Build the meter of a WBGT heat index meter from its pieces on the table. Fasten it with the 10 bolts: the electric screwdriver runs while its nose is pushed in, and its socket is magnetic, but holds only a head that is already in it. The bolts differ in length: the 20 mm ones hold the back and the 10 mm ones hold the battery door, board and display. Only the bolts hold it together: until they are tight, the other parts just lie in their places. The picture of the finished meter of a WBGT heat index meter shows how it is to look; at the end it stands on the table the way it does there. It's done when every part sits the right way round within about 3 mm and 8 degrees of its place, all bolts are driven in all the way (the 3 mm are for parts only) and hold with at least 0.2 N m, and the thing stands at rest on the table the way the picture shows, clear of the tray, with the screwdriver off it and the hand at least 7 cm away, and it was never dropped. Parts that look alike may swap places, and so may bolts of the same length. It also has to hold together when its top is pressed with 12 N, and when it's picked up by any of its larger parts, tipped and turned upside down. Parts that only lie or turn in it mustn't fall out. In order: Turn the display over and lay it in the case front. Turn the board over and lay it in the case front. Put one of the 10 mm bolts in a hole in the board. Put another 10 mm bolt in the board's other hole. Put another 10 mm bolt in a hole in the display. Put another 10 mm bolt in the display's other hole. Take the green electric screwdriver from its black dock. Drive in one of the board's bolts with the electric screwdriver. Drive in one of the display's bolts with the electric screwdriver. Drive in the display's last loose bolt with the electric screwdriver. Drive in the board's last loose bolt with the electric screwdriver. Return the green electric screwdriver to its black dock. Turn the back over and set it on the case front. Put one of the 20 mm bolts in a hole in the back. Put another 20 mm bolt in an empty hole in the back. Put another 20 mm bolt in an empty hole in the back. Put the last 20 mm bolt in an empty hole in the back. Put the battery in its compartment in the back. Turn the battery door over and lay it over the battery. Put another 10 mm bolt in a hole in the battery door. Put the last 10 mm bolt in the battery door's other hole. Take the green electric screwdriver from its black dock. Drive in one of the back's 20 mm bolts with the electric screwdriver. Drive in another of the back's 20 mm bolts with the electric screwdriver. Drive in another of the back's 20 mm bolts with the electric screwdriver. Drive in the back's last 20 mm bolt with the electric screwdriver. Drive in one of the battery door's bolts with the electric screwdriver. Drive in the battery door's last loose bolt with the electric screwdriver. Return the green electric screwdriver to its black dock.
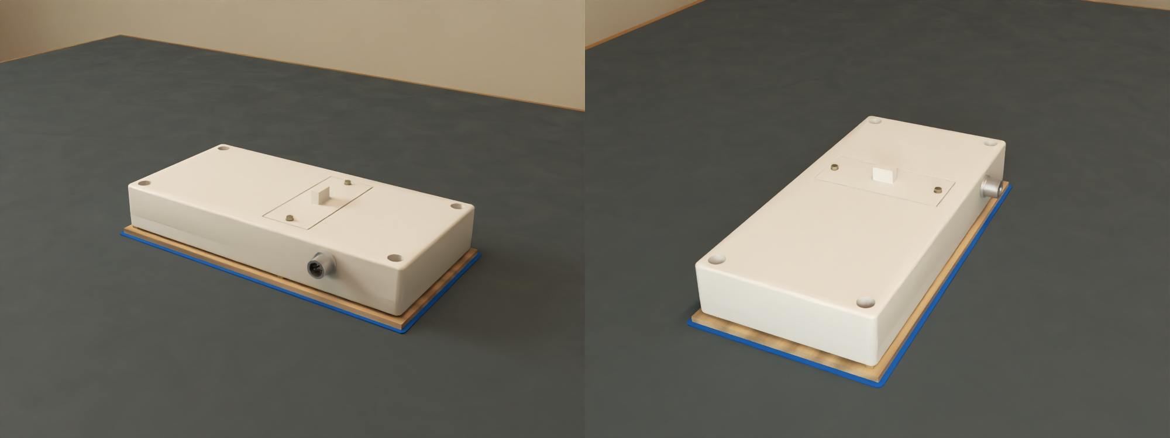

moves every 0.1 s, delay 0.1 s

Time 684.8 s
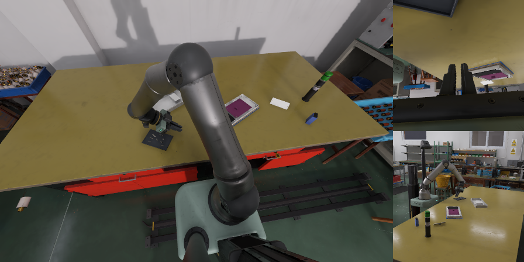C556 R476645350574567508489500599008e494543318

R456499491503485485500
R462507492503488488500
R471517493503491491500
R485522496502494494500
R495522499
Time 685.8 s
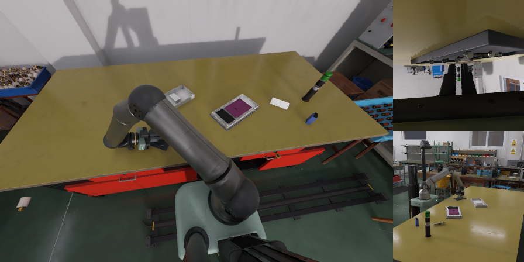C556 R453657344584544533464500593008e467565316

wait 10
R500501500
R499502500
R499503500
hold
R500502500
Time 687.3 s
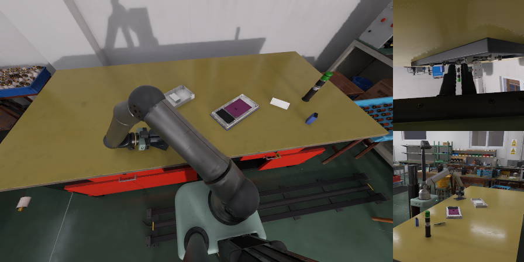C556 R453658344584544532464500593008e467566316

R500502500
R500502499
R500502499
R500502500
R500502500
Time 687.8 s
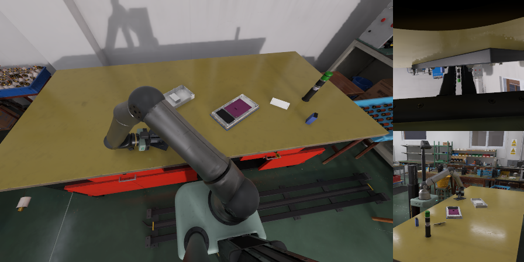C556 R453659344584544532464500593008e466567317

hold
hold
hold
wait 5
Re492496486
hold
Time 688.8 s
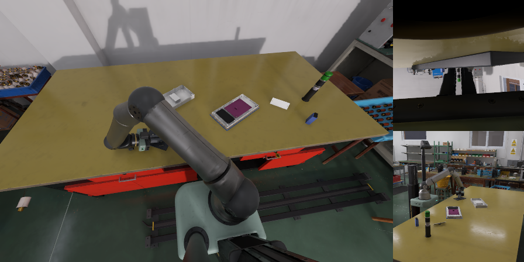C556 R453659344584544532464500593008e466567316

hold
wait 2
R500502500
hold
R501501500
hold
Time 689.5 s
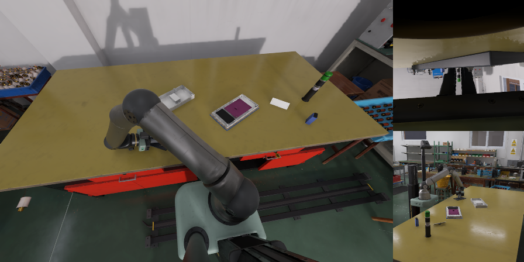C556 R453659344584544533464500593008e464566313

hold
R500501500500500500492
hold
hold
hold
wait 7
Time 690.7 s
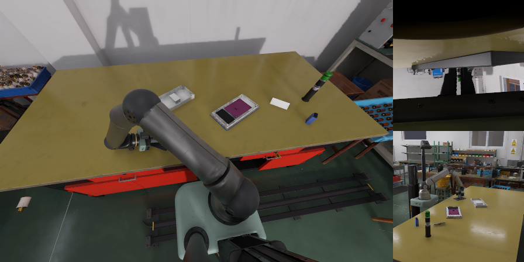C556 R453659344584544533464500593006e464566313

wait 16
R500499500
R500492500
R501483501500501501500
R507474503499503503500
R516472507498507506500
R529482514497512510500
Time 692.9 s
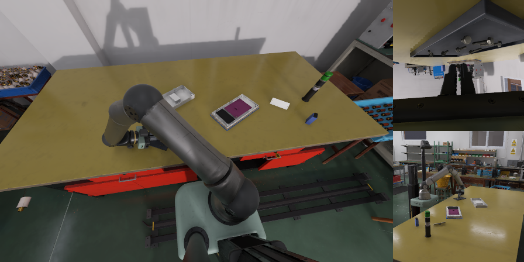C556 R455652345583546531465500594006e468560312

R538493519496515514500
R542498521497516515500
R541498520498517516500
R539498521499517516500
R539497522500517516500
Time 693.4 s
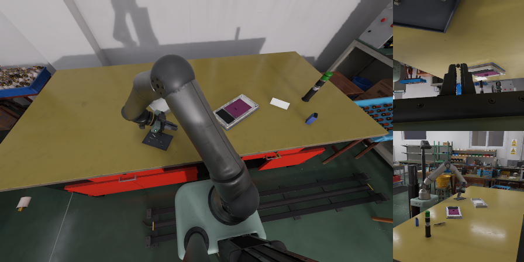C556 R474647355574567506492499600006e489546318

R539497522501516516500
R539497522502516516500
R538497522503517515500
R538497523504517515500
R538496524505516515500
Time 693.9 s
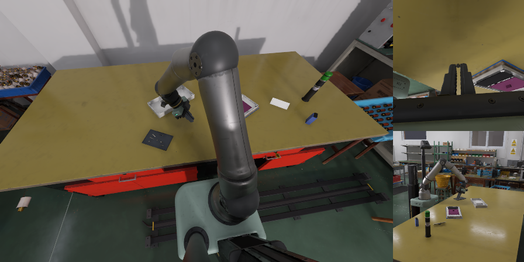C556 R496645367550586488524499597006e510537319

R538495525506516515500
R538495525507516514500
R538496526508517513500
R538497526509517513500
R539496527510516513500
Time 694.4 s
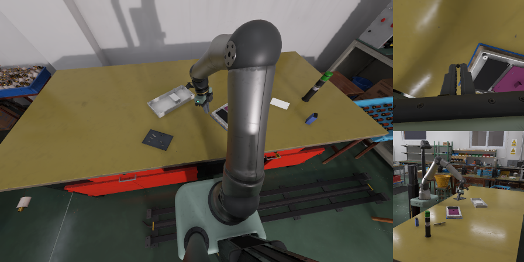C556 R517643381520597488554499584006e528533317

R540495526511516512500
R538497525511516511500
R533505522510514509500
R526514517508511506500
R514520510504506503500
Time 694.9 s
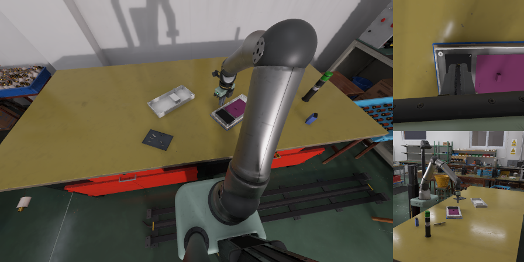C556 R539643395496600506578499563006e543533317

R504522503
R500519500
R500513499
R500506499
hold
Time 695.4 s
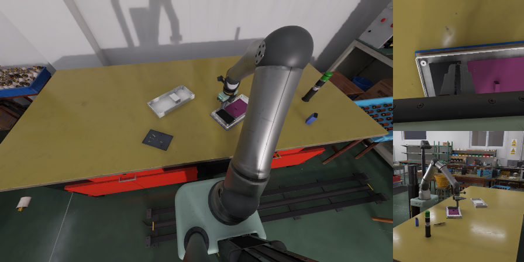C556 R542652397495600508580499560006e544536321

hold
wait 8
R500501500
R500503500
R500504500
R500504500
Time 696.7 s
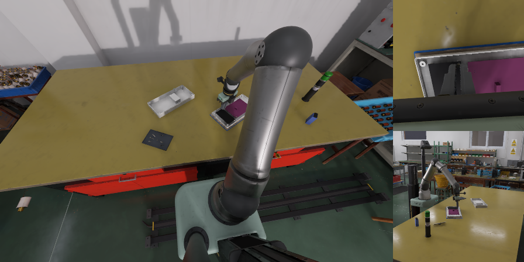C556 R542653397495600508580499560006e544537322

R500504500
R500504500
R500504500
R500504500
R500503500
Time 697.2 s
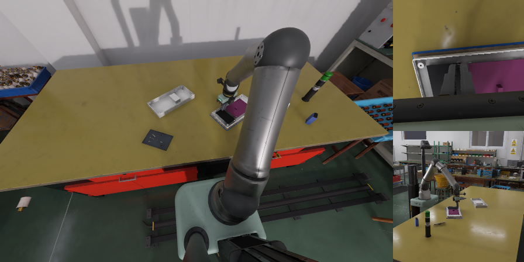C556 R542655397495600508580499560006e544537323

R500504500
hold
R500504501
hold
R500503501
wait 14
R500502502
hold
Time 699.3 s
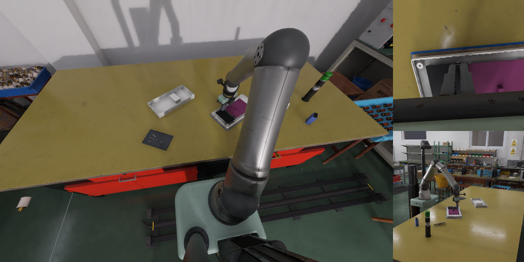C556 R542655397495600508580499560006e544538323

hold
R500501502501500500500
R500501501
hold
R500502501
hold
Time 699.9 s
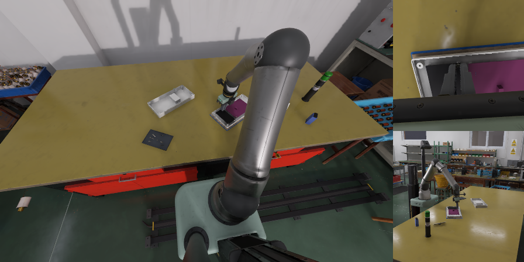C556 R542655397495600508580499560006e544538323

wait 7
R499502502
hold
R499501502
hold
R501501501
R502502501
hold
R501501501
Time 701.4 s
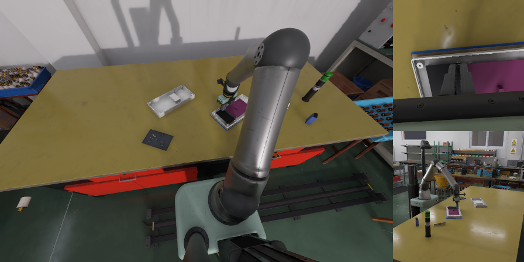C556 R542655397495600508580499561006e545538323

hold
R500502501
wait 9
R500501501
hold
hold
R500501501500500500514
R500501501500500500507
hold
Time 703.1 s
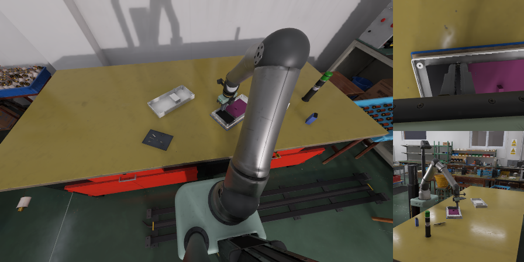C556 R542655397495600508580499561018e544538323

hold
R500499500
R501496500
R501492500
R500487500
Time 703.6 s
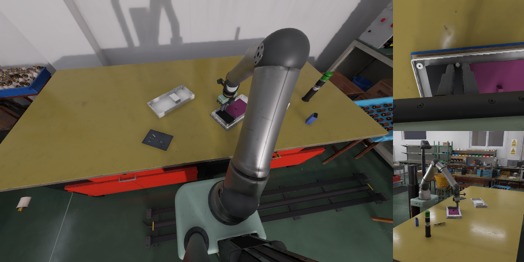C556 R542655397495600508580499561013e544537323

R500483500
R501481499
R501482499
R500489499
hold
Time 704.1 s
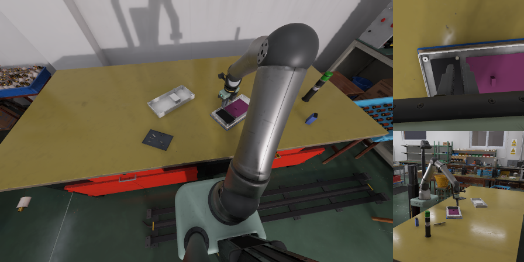C556 R542646397495600509580499560013e544534318

hold
hold
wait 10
R500500500500500500503
R499500501497499498500
R498499502492497493496
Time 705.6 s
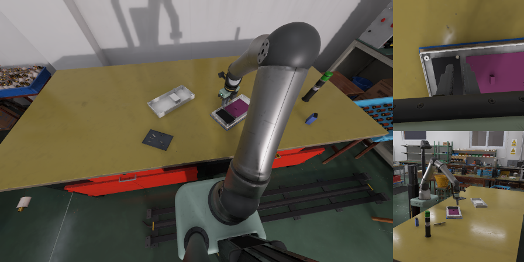C556 R542645396495600508580499560016e544534318

R496499504487496489500
R495500504483495487500
R497507503486496489500
R499517502493498495500
R500519500
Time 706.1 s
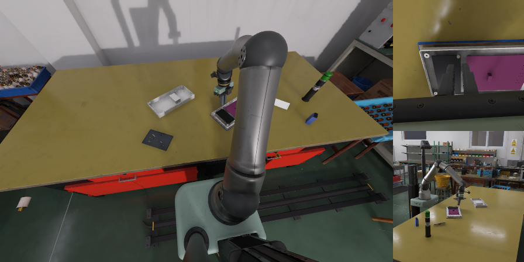C556 R540646398513598486575500566012e536541328

R500516500
R499509500500500499500
hold
hold
hold
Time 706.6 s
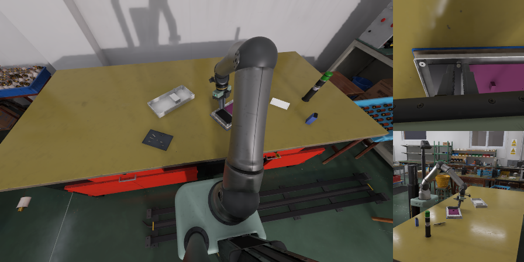C556 R540653398515598484575500567012e536545332

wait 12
R500502500
R500504500
R500506501
R500506501
hold
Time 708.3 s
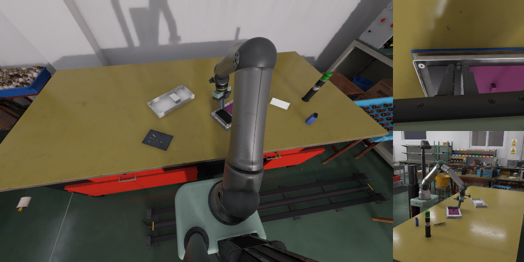C556 R540654399515598484575500567012e536545333

hold
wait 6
R501500499
hold
hold
hold
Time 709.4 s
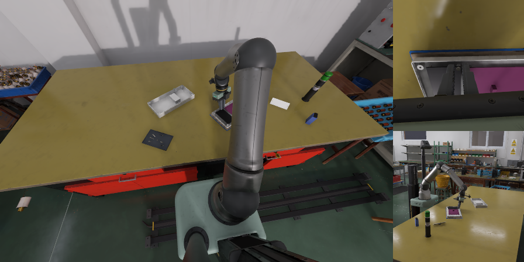C556 R540655398515598484575500567012e536546333

hold
hold
hold
hold
R500500500500500500488
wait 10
R500500500501500501500
R500500500503500503500
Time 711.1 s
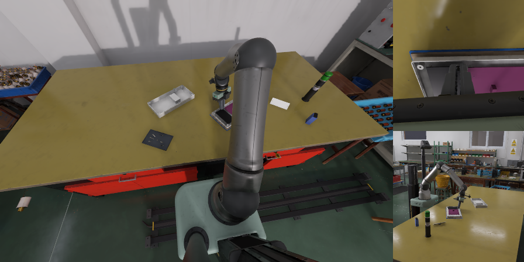C556 R540655398515598484575500567004e536546333

R500500500505500505500
R500501499507500506500
R499501499507500506500
R499501499506500506500
R499500499506500506500
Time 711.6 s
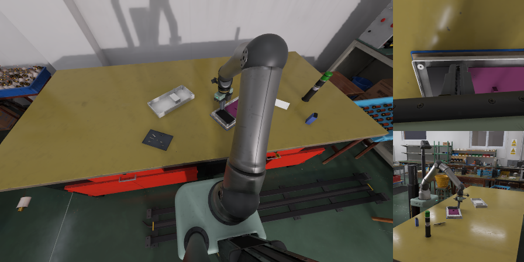C556 R540655398506600494575499567004e539542329

R500501499506500506500
R500501499506500506500
R500501499507500506500
R500500499506500506500
R500500499506500506500
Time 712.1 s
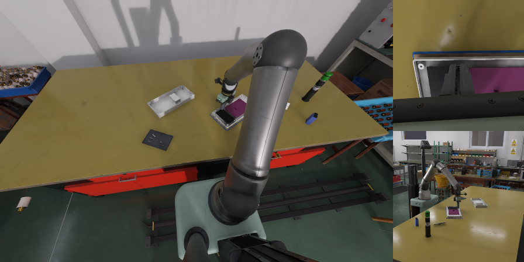C556 R541655398495600507575499567004e545538324

R500500499506500506500
R500499499507500507500
R500499499506500506500
hold
R500499500501500501500
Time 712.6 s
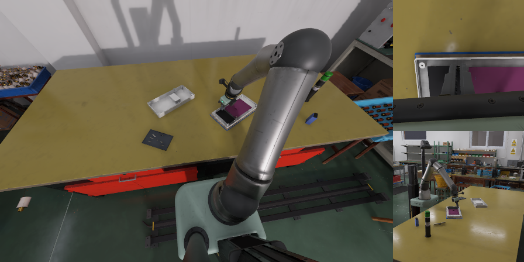C556 R541654397484597519575499566004e552536319

hold
hold
hold
hold
R500501500
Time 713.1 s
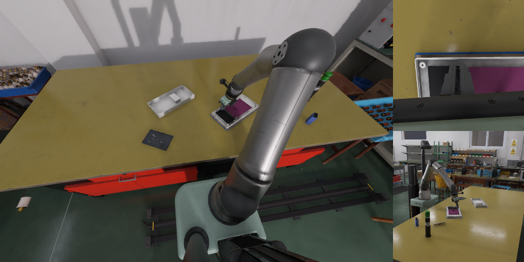C556 R541654397483596520575500566004e553536319

R500502500
R500503500
R500504499
R500504499
hold
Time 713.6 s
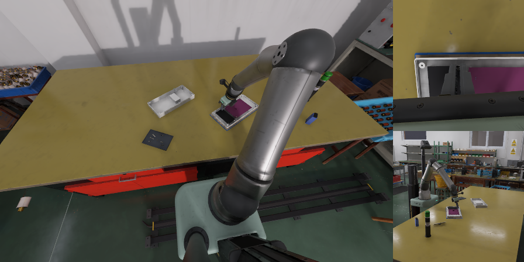C556 R541654398483596520575499566004e553536319

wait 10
R500504500
R501503501
hold
R500503500
R499502499
R499502498
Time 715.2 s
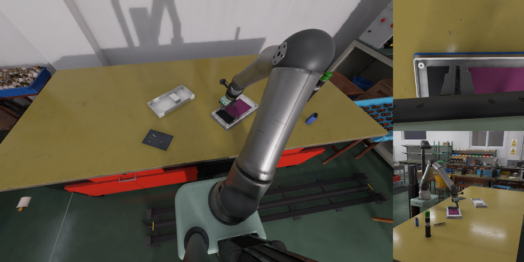C556 R541655398483596520575499566004e553537319

R500503498
R501503498
hold
R502503498
R502503499
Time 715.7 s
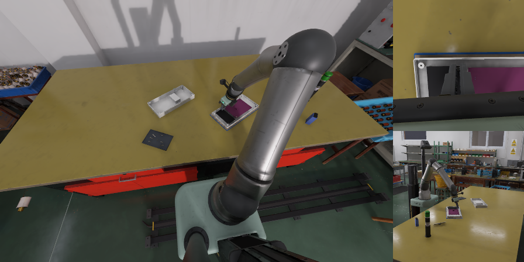C556 R541655398483596521575499566004e553537319

hold
R501503500
R500503500
hold
R500502499
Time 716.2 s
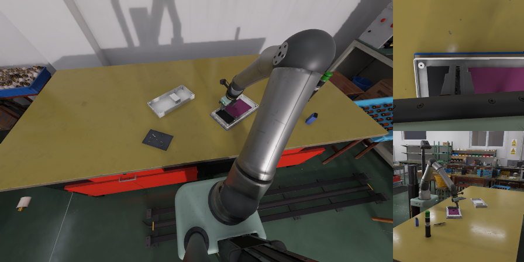C556 R541655398483596520575500566004e553537319

hold
hold
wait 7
R501502499499500500515
R501502499499500500509
R500501500
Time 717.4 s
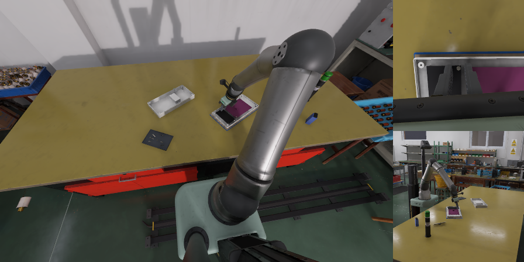C556 R541655397483597520575500566019e553537319

hold
R500499500
R501496500
R501491500
R500487500
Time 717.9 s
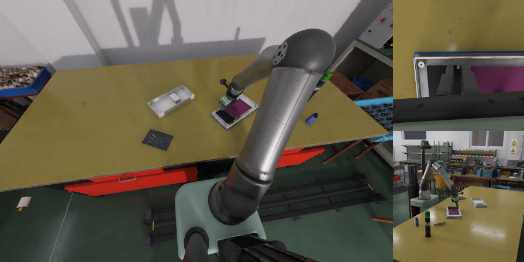C556 R541654397483597519575500566013e553537319

R500483500
R500480501
R500483501
hold
R500499500
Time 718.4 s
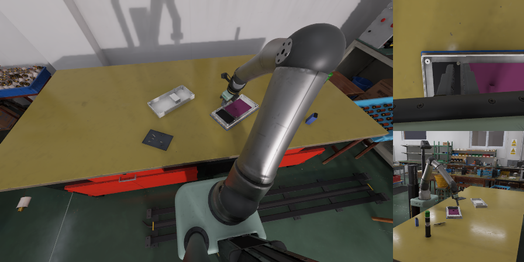C556 R542645398483597520575500566013e552533314

hold
hold
R500500500
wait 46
B500505500
B501516500
B501530500
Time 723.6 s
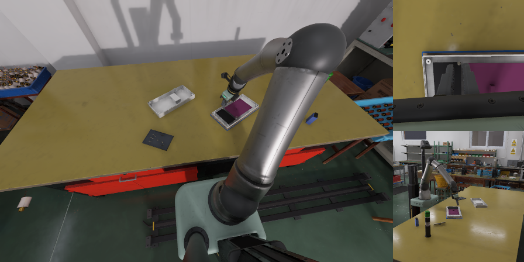C556 R541645398483597519575500566013e552533314

B500543500
B500553500
B501558501
B501559501
B501556500
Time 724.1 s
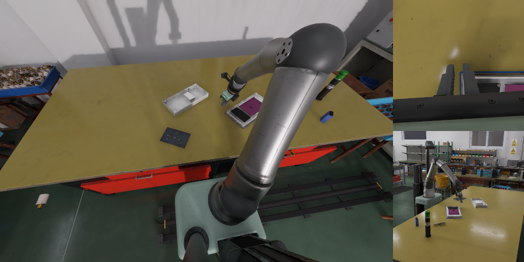C556 R542645398483597519575500566013e555533315

B501551500
B500541500
B500528500
B500514500
hold
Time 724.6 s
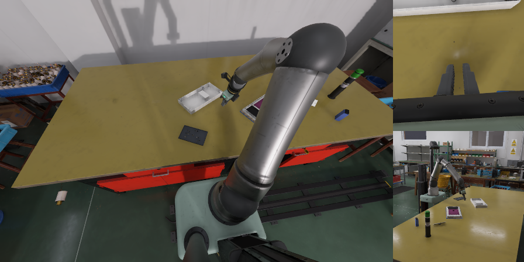C556 R542645397483597520575500566013e553533314

hold
hold
hold
hold
hold
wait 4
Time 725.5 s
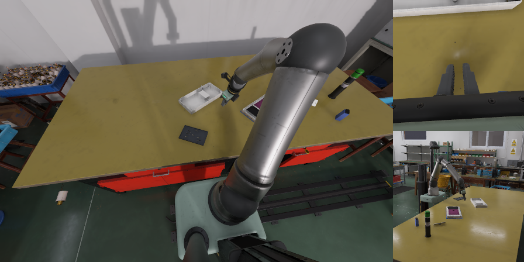C556 R542645398483597519575500566013e552533314

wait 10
R500500500500500500496
R494501495499498496500
R486501488499495490500
R477501480498492483506
R471502473496490478500
R467501470494488475500
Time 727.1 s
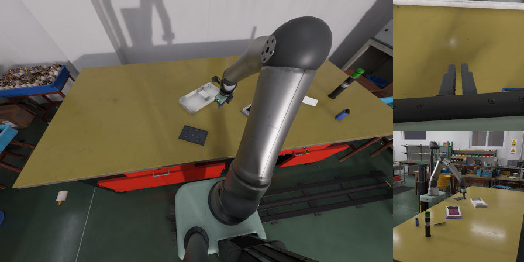C556 R532646389503599515565486575009e537529312

R466500470493488474500
R465499470492488474500
R465499469491488474500
R465499469490489475500
R466498470489490475500
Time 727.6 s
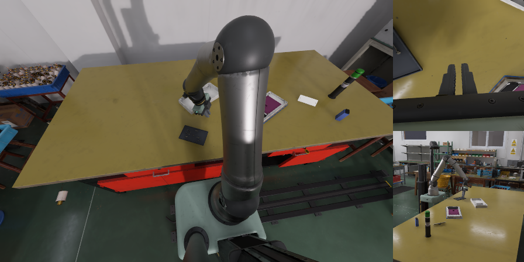C556 R515646374543590507539475589009e519529310

R466498470487490475500
R465499469486490476500
R464498468485492477500
R464497467485493477500
R468503471486494479500
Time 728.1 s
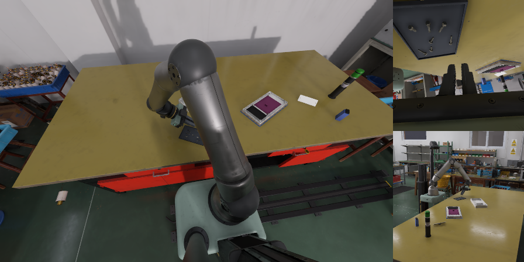C556 R495645357578563499513487598009e498539316

R473513477488496483500
R482520486492498489500
R492523494
R498520498499500499500
R499516499
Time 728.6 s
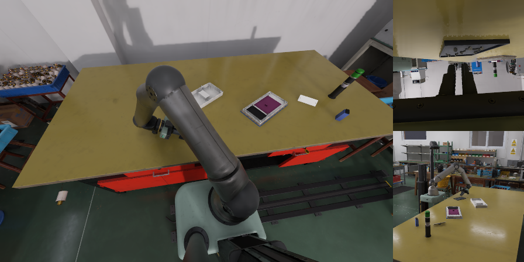C556 R485653348590544496505499600009e480555321

R500510499
hold
hold
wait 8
R500501500
R500502500
